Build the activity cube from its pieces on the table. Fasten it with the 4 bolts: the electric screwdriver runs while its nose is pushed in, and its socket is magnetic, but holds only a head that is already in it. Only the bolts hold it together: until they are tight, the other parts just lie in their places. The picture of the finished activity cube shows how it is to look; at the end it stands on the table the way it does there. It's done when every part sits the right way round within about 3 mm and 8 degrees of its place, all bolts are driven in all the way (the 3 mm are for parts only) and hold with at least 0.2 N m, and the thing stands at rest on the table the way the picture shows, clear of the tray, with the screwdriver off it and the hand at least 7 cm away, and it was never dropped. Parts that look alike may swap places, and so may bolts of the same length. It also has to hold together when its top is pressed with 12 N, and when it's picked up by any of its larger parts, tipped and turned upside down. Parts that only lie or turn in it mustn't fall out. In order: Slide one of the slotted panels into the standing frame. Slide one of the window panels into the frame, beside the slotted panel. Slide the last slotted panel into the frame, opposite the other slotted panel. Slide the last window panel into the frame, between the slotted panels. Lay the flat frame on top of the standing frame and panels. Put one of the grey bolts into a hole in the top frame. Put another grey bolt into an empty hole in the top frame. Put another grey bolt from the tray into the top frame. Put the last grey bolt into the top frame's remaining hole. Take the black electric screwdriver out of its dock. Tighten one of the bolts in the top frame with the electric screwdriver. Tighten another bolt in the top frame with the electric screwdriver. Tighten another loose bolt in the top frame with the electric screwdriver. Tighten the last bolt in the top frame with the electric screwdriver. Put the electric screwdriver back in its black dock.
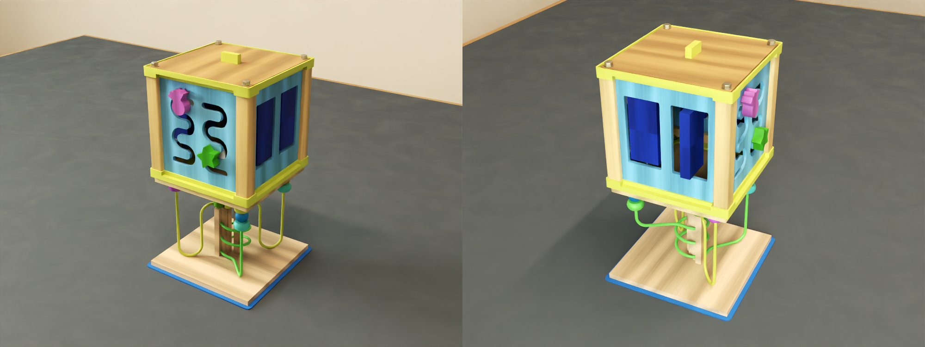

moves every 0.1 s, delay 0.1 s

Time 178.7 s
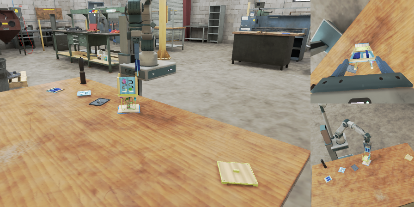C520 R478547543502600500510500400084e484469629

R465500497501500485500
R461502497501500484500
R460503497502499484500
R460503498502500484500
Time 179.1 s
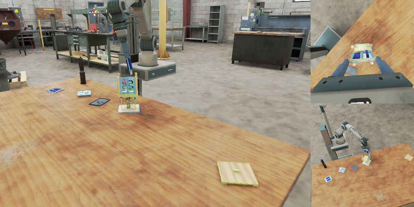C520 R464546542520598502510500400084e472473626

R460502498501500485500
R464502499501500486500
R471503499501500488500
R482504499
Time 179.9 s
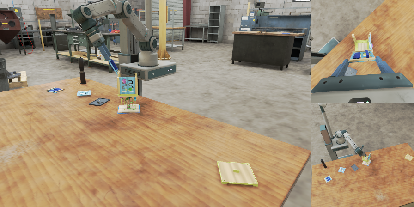C520 R443549541547588505510500401084e452489618

hold
hold
hold
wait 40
R501500499501500500490
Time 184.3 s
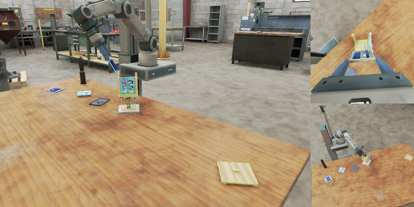C520 R443549541547588505510500400084e452489619

R502501498503500500490
R502503497503500501490
R501505498502500501500
R501504500
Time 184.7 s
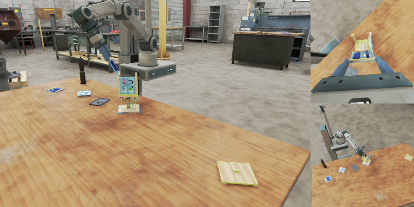C520 R444550540546588507510503401084e452491617

R501502500
R501501499
R500501498
R500502498498500499500
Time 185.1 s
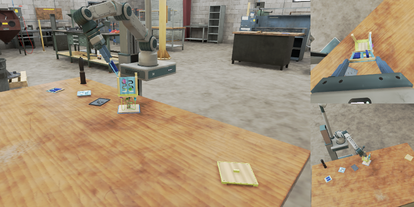C520 R444550540546588508510504401084e452492616

R501502500497500499500
R501502502497501500500
hold
R499501500499500500500
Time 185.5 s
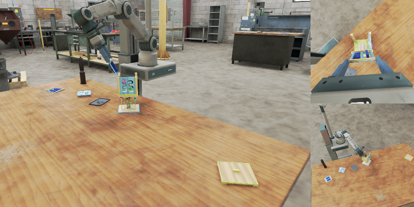C520 R444551540546589505510500400084e452490618

R499501500
hold
hold
hold
hold
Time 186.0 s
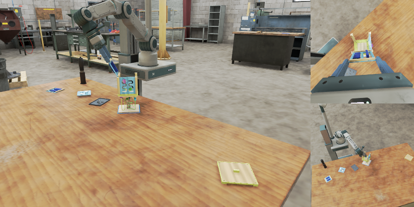C520 R444551540547588504510500400084e452490618

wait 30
R501500500500500501500
R503499500500500505500
R506498500499500510500
R510497501499500514500
R513497501499500516500
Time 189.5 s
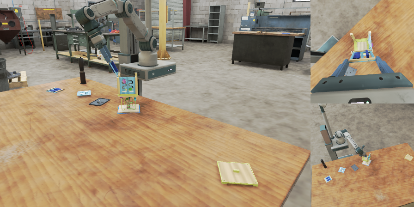C520 R445550540538592504510500400084e458484620

R514498501498500516500
R514499501498500516500
R513500501499500516500
R512501502499500515500
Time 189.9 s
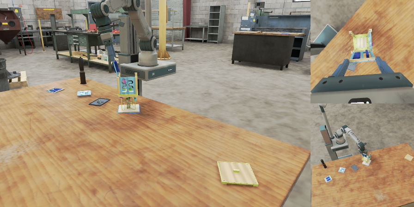C520 R450549541516599501510500400084e469476624

R510501501499500511500
R508501500499500508500
Re511498500
hold
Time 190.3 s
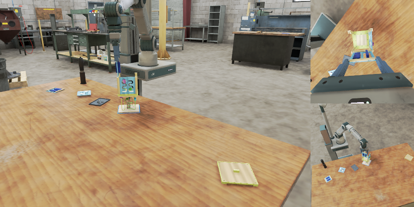C520 R454550541500600500510500400084e476473625

hold
hold
hold
hold
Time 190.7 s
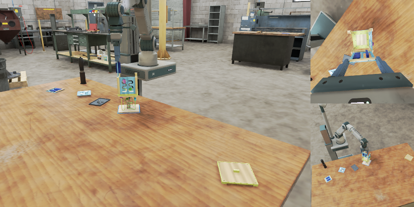C520 R454550541500600500510500400084e476473625

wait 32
R500501500
R500504500
R500511500
R501517500
R501523499
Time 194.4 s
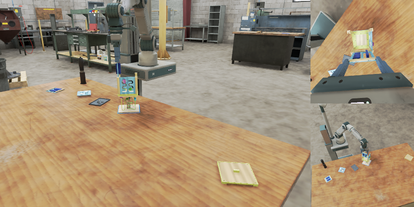C520 R454552541500600500510500400084e476474625

R500527498
R500529499
R500527499
R501523500
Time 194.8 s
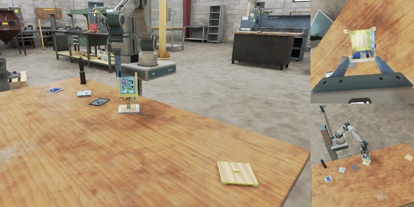C520 R454564541500600500510500400084e475477621

R501518500
R500511500
R500506500
hold
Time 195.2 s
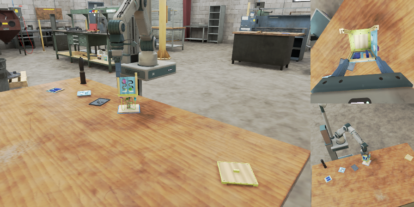C520 R454570541500600500510500400084e475478620

hold
hold
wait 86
R500502500500500500514
R500502500500500500512
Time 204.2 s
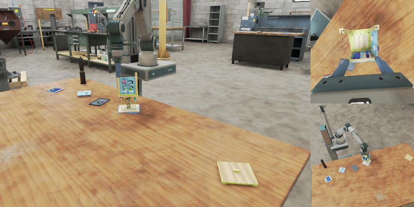C520 R454570541500600500510500400084e475478620

hold
hold
R500501500
R500497501
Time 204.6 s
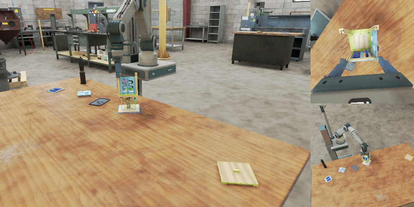C520 R454570541500600500510500400098e475478620

R498493503500501500500
R494491507499504500500
R488494513499507499504
R481501521499511499500
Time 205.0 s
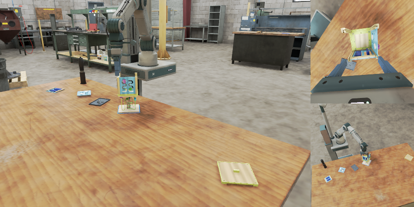C520 R453568543500600499506499400096e475477622

R475508529499515499500
R470514535498518499500
R466517538498519499500
R463518539498520499500
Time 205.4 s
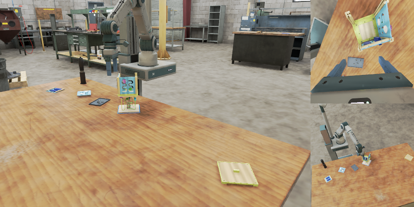C520 R442572555501600497484497401100e472472628

R463518538498520499500
R462519538498520498500
R462519538498519498500
R462518538498519498500
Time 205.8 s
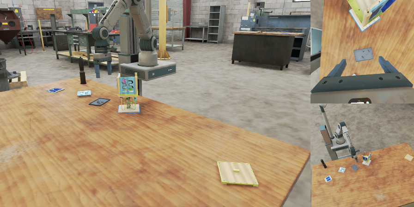C520 R426580571502600493457495410100e466469633

R462516539498519498500
R462517538499520498500
R463519538499520497500
R464520538498520497500
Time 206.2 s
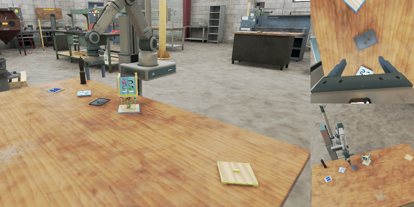C520 R408588588503599490431495428100e455470638

R464520539498519497500
R465519538499519498500e476509506
R466519537499519497500
R467518536498519497500
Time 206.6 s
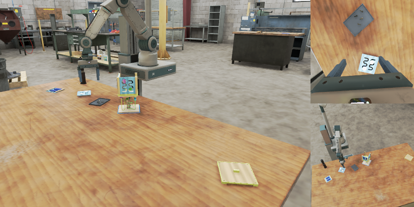C520 R396595602504599487416496447100e447472640

R468518534498518497500
R474520529499515498500
R480521522500511498500
R487520514500507499500
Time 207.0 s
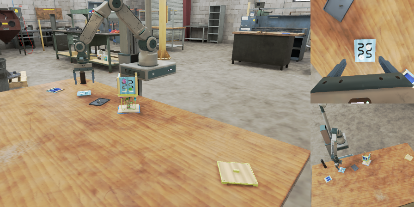C520 R384603615505599484405499468100e436477644

R493518507
R498513502500501500500
R500508501
hold
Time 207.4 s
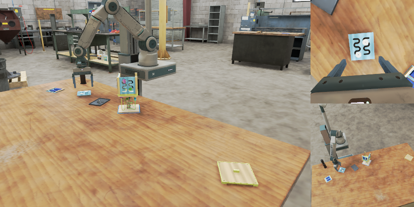C520 R381610618505599484404500472100e430482644

hold
hold
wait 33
R500501500500500500497
R499503500
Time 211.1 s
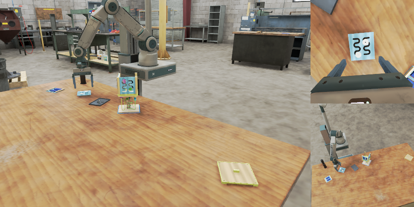C520 R381610618505599484404500472100e429482644

R498507501
R498511502
R498512502
R498510502
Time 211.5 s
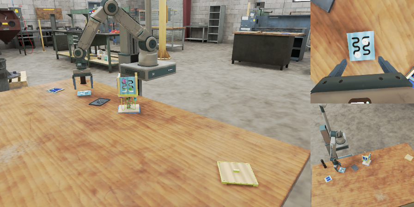C520 R380613618505599484404500472097e427485644

R499508502499501500503
R500506501
R501503501500500500497
R501501500
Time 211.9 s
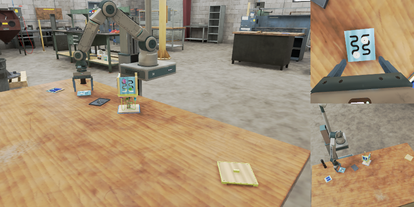C520 R380616619505598483404500473100e425486644

hold
R500500500500500500497
hold
R500500500500500500497
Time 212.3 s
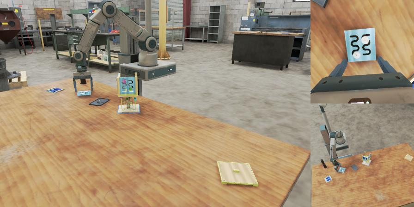C520 R380617619505598483404500472094e425487644

hold
R500499500500500500497
hold
R500500500500500500497
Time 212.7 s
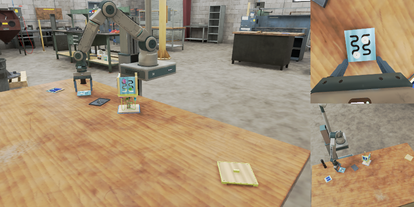C520 R380617619505598483404500472088e425487644

hold
R500500500500500500497
hold
hold
hold
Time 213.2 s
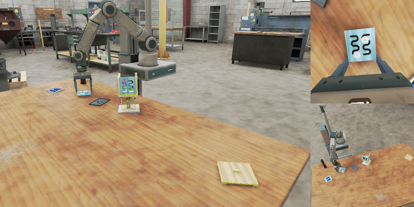C520 R380617619505598483404500472085e425486644

R500500500500500500497
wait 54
R500497500
R501492500
R506487497501501501500e513491494
R512482494503501501500
R520478489505501500500
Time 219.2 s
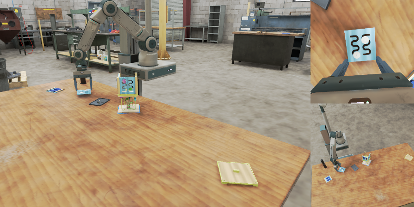C520 R381613618504599484404500473085e430483642

R527474487506501500500
R534474483508502501500
R539474479509502501500
R540475475510502501500
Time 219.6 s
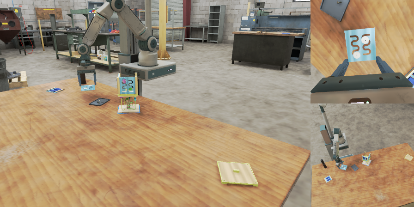C520 R391604613503600492403501475085e442477637

R539474474510502501500
R537473473510503501500
R535473472510503501500
R535474471509502502500
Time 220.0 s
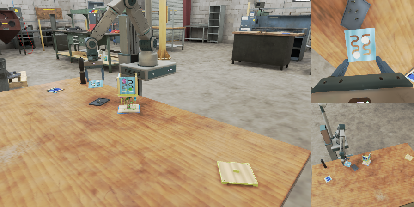C520 R409592602501600507402503479085e465472629

R536475471509502502500
R538475473510502501500
R540475475510503501500e533503491
R542475477509502502500
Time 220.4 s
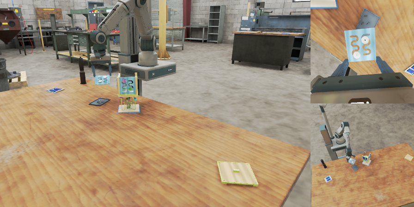C520 R424581590499598520402503483085e479472626

R542474478509502502500
R541473481509502502500
R542474482510503501500
R543475485509502501500
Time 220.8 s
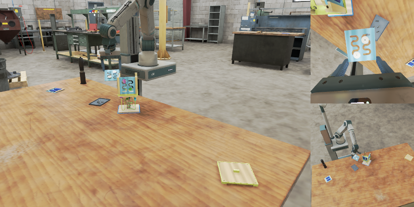C520 R439572583497595531401502486085e488472625

R541475488509502502500
R534479492508502502500
R527485494506502501500
R518493496504501500500
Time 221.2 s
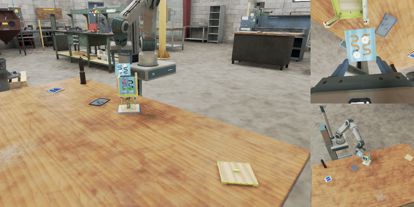C520 R457561577495590544401500489085e497474624

R510498498
R504500499501500500500
hold
R500500500
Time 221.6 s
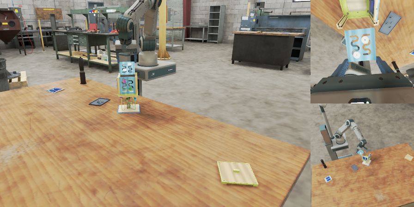C520 R461560576495589546400500490085e498475623

hold
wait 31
R501500498499500500500
R502500495498500500500
R503499494493500499500
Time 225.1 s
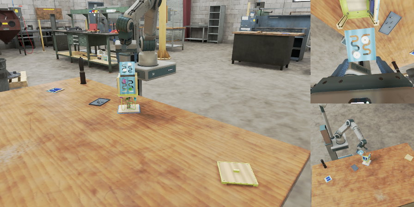C520 R461560576496589546400500490085e498475623

R502497494488500499500
R501495495483500499500
R501494495481500498500
R502494494480500498500
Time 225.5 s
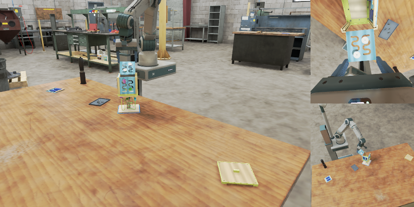C520 R462559573497596529400500490085e497467632

R501494494480500498500
R501495495480500498500
R501495495480500498500
R500495494479500498500
